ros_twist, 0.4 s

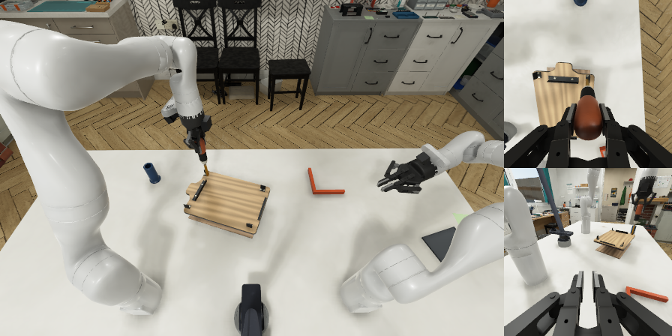R 345 -446 968, -31 92 -23, 95 32 0, 13. L 483 174 1022, 1 -2 -100, 97 -25 1, 34. Camera -84 -1 1581, 63 -1 -77, -1 -100 0

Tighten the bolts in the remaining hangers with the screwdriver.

right_twist: {linear: {x: 0.000, y: 0.000, z: 0.000}, angular: {x: 0.00, y: 0.00, z: 0.00}}
right_gripper: {position: 0.013}
left_twist: {linear: {x: -0.001, y: -0.001, z: 0.004}, angular: {x: 0.00, y: 0.00, z: 0.00}}
left_gripper: {position: 0.000}
